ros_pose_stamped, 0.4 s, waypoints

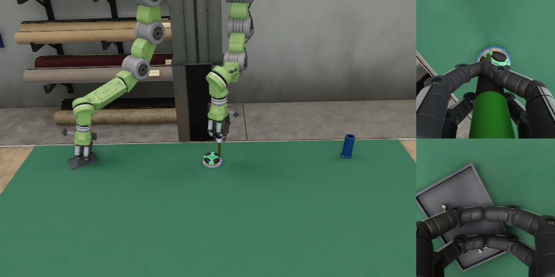R 405 -504 4, 1 -21 -98, -100 -8 0, 0, tips 18 -7 128, 18 5 128, -18 7 129, -18 -7 129. L 451 99 138, -3 -1 -100, 86 -51 -2, 0, tips 21 1 142, 18 -7 146, -18 2 141, -18 10 145. Base. Camera 1722 96 963, -83 -3 -55, -1 100 -3
right_pose: {position: {x: 0.4048, y: -0.5039, z: 0.0037}, orientation: {x: 0.732, y: -0.674, z: 0.075, w: 0.071}}
right_gripper: {position: 0.0000}
right_thumb: {thumb_x: 0.0184, thumb_y: -0.0069, thumb_z: 0.1285}
right_index: {index_x: 0.0184, index_y: 0.0054, index_z: 0.1280}
right_middle: {middle_x: -0.0184, middle_y: 0.0072, middle_z: 0.1289}
right_ring: {ring_x: -0.0184, ring_y: -0.0072, ring_z: 0.1290}
left_pose: {position: {x: 0.4506, y: 0.0988, z: 0.1383}, orientation: {x: -0.869, y: -0.494, z: 0.014, w: 0.004}}
left_gripper: {position: 0.0000}
left_thumb: {thumb_x: 0.0210, thumb_y: 0.0008, thumb_z: 0.1422}
left_index: {index_x: 0.0184, index_y: -0.0070, index_z: 0.1460}
left_middle: {middle_x: -0.0184, middle_y: 0.0015, middle_z: 0.1413}
left_ring: {ring_x: -0.0184, ring_y: 0.0096, ring_z: 0.1455}
base: {forward: 0.0000, left: 0.0000, turn_left: 0.000}

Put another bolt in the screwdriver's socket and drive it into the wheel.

right_pose: {position: {x: 0.4056, y: -0.5044, z: 0.0121}, orientation: {x: 0.731, y: -0.674, z: 0.076, w: 0.071}}
right_thumb: {thumb_x: 0.0184, thumb_y: -0.0016, thumb_z: 0.1253}
right_index: {index_x: 0.0184, index_y: -0.0016, index_z: 0.1240}
right_middle: {middle_x: -0.0184, middle_y: -0.0018, middle_z: 0.1239}
right_ring: {ring_x: -0.0184, ring_y: 0.0019, ring_z: 0.1230}
left_pose: {position: {x: 0.4496, y: 0.0996, z: 0.1328}, orientation: {x: -0.870, y: -0.494, z: 0.015, w: 0.007}}
left_thumb: {thumb_x: 0.0180, thumb_y: -0.0233, thumb_z: 0.1251}
left_index: {index_x: 0.0184, index_y: 0.0374, index_z: 0.1092}
left_middle: {middle_x: -0.0184, middle_y: 0.0344, middle_z: 0.1135}
left_ring: {ring_x: -0.0184, ring_y: -0.0350, ring_z: 0.1105}
base: {forward: 0.0000, left: -0.0001, turn_left: 0.000}
